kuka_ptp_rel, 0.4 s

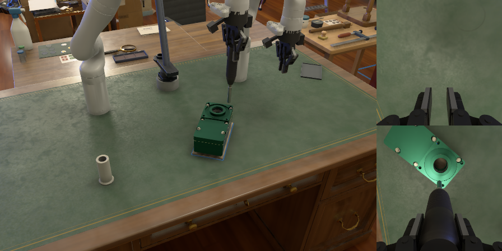R joints 42 33 -20 61 11 87 30, 385 94 317, 0 0 -100, -100 0 0, 36. L joints -38 13 -47 114 11 58 84, 385 318 221, 0 0 -100, -99 16 0, 17. Camera 1319 -482 829, -73 32 -60, 40 91 0

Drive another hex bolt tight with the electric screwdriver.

R: PTP_REL {A1 0.75, A2 1.46, A3 0.17, A4 0.66, A5 0.36, A6 -2.07, A7 -0.77}
R: GRIP(25.6)
